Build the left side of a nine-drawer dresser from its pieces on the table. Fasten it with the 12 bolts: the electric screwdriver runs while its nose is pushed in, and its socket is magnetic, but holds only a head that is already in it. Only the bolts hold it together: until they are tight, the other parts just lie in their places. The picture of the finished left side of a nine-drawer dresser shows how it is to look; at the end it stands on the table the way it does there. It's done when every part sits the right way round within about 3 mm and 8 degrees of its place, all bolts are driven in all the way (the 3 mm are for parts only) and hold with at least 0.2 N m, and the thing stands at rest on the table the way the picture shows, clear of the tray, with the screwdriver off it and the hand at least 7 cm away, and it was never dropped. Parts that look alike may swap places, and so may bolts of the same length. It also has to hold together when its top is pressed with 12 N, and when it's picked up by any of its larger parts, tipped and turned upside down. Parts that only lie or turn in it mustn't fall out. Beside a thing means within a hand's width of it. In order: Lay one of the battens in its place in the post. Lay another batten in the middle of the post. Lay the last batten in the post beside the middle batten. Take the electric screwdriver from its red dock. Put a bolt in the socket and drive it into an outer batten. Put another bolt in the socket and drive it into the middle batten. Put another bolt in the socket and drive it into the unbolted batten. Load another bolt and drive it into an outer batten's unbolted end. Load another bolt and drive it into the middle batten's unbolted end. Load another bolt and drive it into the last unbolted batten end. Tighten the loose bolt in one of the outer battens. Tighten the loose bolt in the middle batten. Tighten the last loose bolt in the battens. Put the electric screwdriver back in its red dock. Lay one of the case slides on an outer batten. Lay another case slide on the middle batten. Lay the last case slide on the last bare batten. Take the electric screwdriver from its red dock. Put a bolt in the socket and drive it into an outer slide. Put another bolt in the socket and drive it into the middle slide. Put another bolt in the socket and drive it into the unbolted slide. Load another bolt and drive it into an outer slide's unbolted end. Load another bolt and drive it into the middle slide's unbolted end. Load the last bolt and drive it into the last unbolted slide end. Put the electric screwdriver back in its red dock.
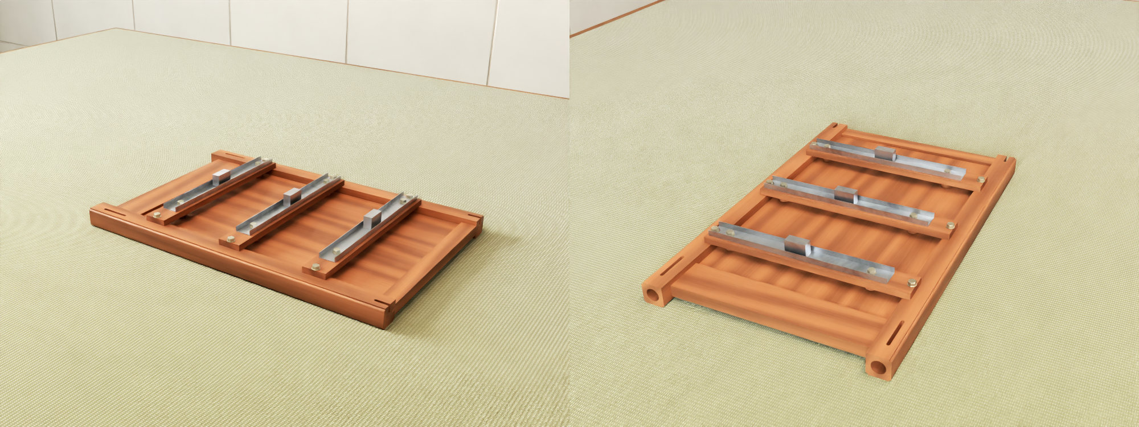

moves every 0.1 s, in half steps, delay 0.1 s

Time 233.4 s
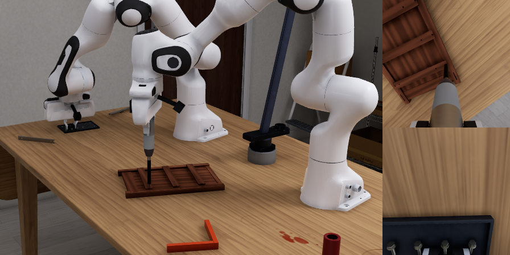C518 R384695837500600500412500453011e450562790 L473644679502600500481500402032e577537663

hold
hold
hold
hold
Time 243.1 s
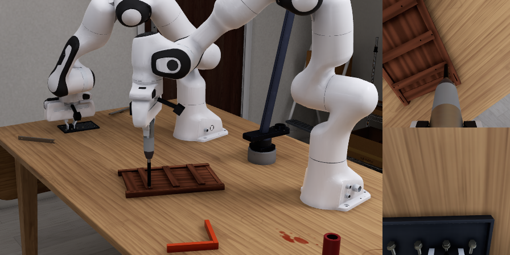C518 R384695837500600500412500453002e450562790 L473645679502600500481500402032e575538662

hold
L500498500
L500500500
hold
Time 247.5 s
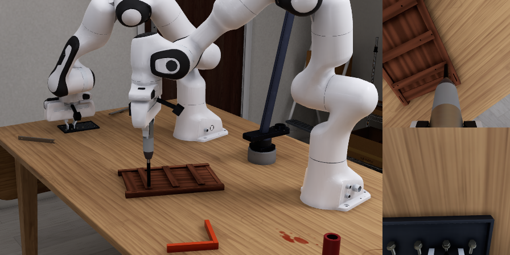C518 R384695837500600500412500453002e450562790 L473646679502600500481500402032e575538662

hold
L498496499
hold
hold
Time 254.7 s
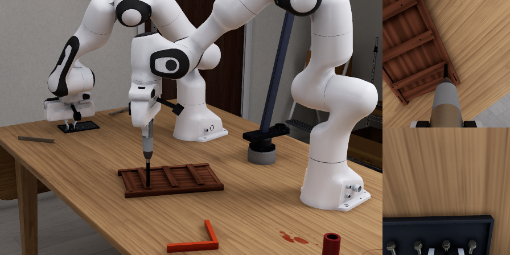C518 R384695837500600500412500453002e450562790 L473646680502600499481499402032e575538662

hold
hold
L498498499
hold
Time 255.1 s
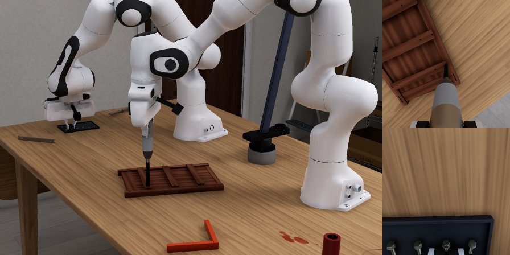C518 R384695837500600500412500453002e450562790 L472646680502600499481499402032e575538662

L498500499
L498502501
hold
L500502500
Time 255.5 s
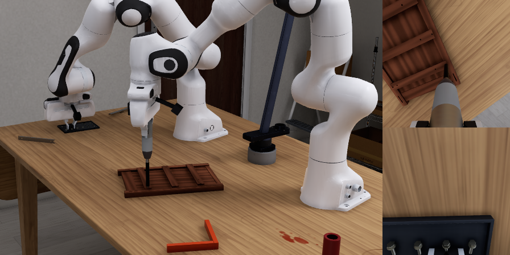C518 R384695837500600500412500453002e450562790 L472646680502600499481499402032e574538661

hold
hold
hold
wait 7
L500500500
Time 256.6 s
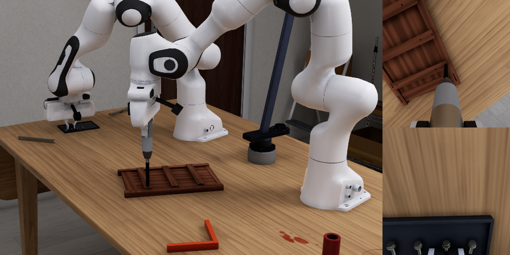C518 R384695837500600500412500453002e450562790 L472646680502600499481499402032e574538661

L500498500
hold
hold
hold
L499498502
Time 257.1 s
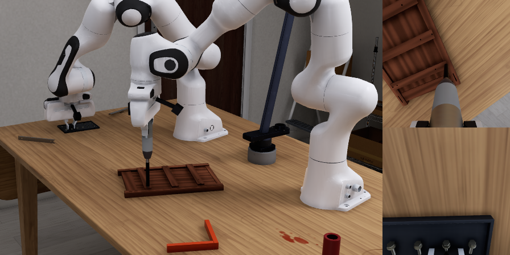C518 R384695837500600500412500453002e450562790 L472646680502600499481499402032e574538662

hold
hold
hold
hold
L500500500501500502500
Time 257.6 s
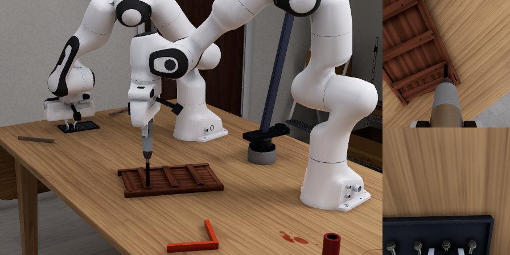C518 R384695837500600500412500453002e450562790 L472646680502600498481499402032e574538662

L499502502
L499502502
hold
hold
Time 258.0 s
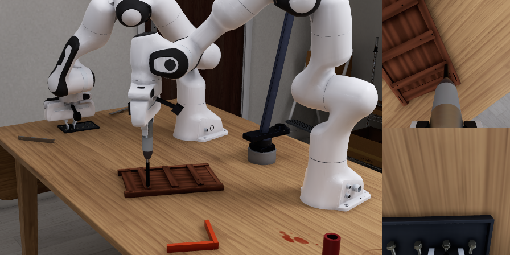C518 R384695837500600500412500453002e450562790 L472646680502600498481499402032e574538662

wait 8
L498500501
hold
hold
hold
hold
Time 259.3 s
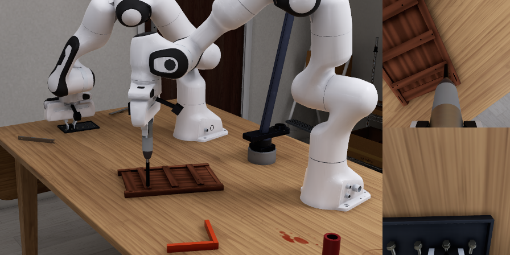C518 R384695837500600500412500453002e450562790 L472646680502600498481499402032e574538662

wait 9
L500498500
hold
L498496499
hold
hold
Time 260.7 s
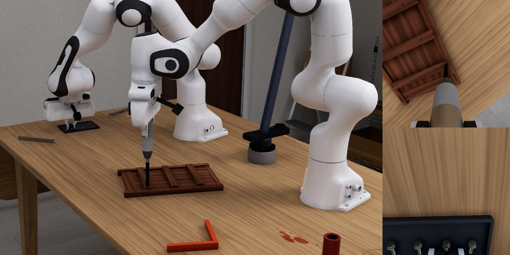C518 R384695837500600500412500453002e450562790 L472646680501600499481499402032e575538662

hold
L501498498
hold
hold
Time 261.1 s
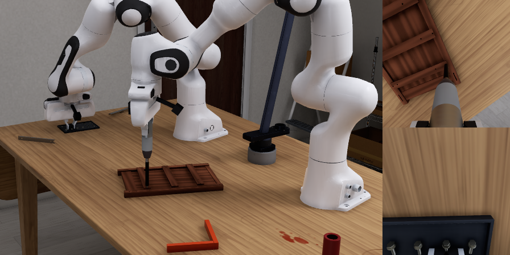C518 R384695837500600500412500453002e450562790 L472646680501600499481499402032e575538662

L502500501
L502502501
hold
L500502500
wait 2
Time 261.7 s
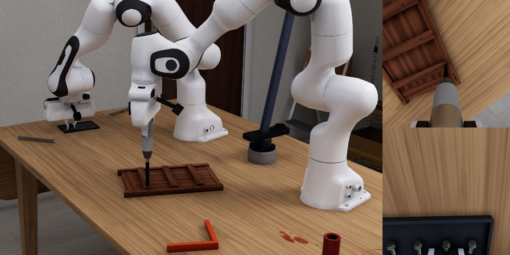C518 R384695837500600500412500453002e450562790 L472646680501600499481499402032e575538662

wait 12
L500498500
L501494498
L500490500
L498488499
L499486502
L500484500
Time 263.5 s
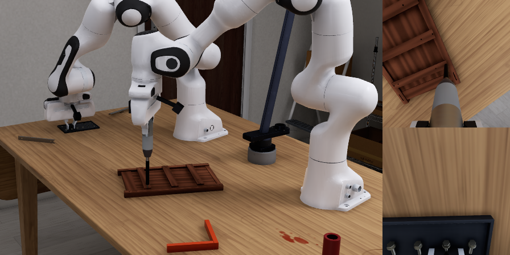C518 R384695837500600500412500453002e450562790 L472644680501600499481499402032e576537663

L502482501
L505482497
L507484498
L505488497
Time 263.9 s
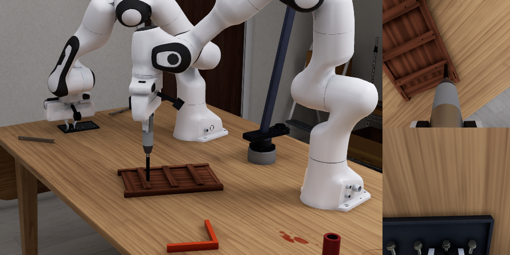C518 R384695837500600500412500453002e450562790 L473641680501600499481499402032e579536666

L503492497499500498500
L502496499
L500498500500500500500
hold
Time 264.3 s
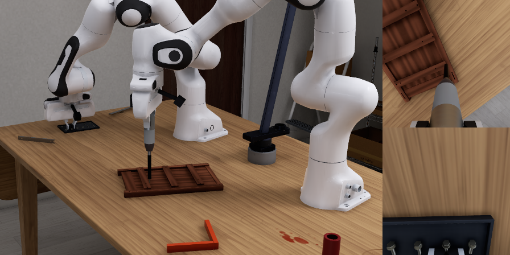C518 R384695837500600500412500453002e450562790 L474640679502600499481499402032e579536667

L500498500
hold
hold
hold
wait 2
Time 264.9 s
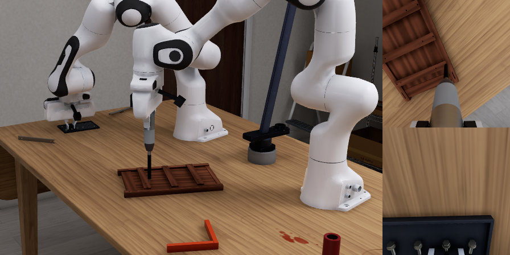C518 R384695837500600500412500453002e450562790 L474640680501600499481499402032e579535667

hold
hold
hold
hold
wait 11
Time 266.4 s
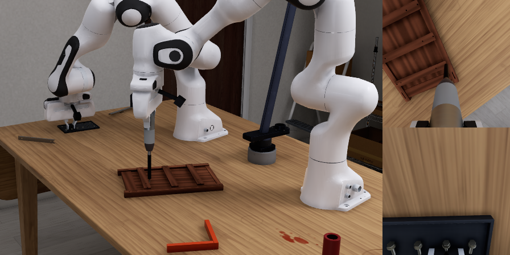C518 R384695837500600500412500453002e450562790 L474640680501600499481499402032e579535667

hold
hold
hold
hold
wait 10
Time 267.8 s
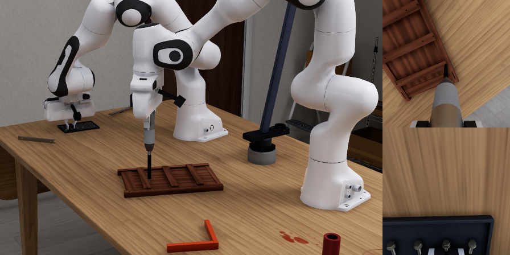C518 R384695837500600500412500453002e450562790 L474640680501600499481499402032e579535667

hold
hold
hold
hold
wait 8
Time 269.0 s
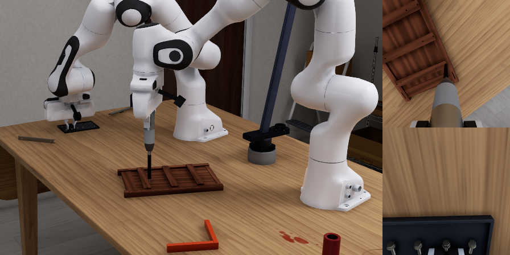C518 R384695837500600500412500453002e450562790 L474640680501600499481499402032e579535667

hold
hold
hold
hold
hold
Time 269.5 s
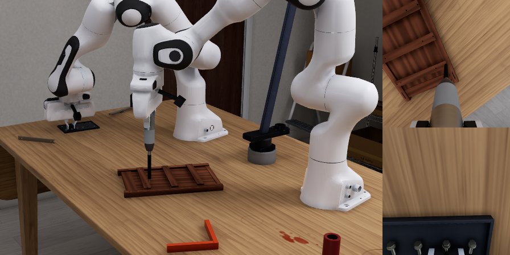C518 R384695837500600500412500453002e450562790 L474640680501600499481499402032e579535667

hold
hold
hold
hold
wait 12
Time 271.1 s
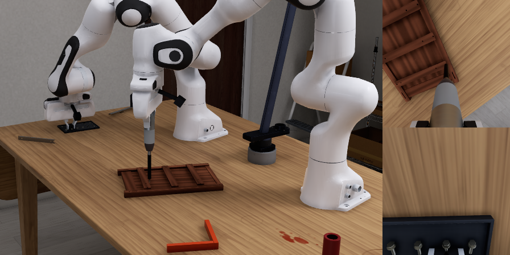C518 R384695837500600500412500453002e450562790 L474640680501600499481499402032e579535667

hold
hold
hold
hold
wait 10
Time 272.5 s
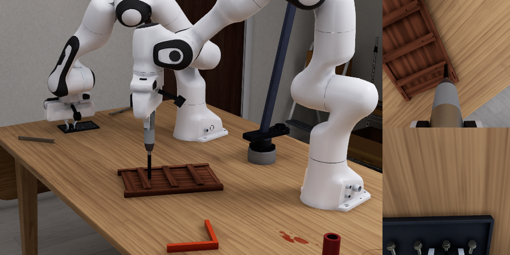C518 R384695837500600500412500453002e450562790 L474640680501600499481499402032e579535667

hold
L498498499
L496498501
L495498503
L494498505
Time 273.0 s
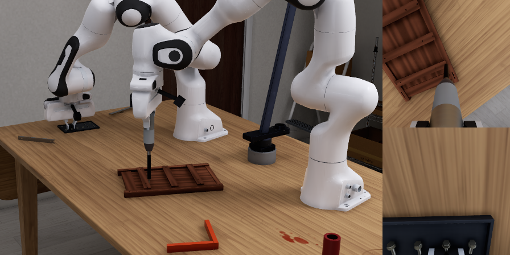C518 R384695837500600500412500453002e450562790 L473640680501600499481499402032e579536666

L495498503
L498498501
hold
hold
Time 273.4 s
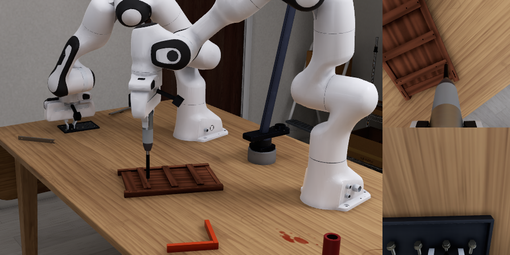C518 R384695837500600500412500453002e450562790 L473639680501600499481499402032e578536666

hold
hold
hold
hold
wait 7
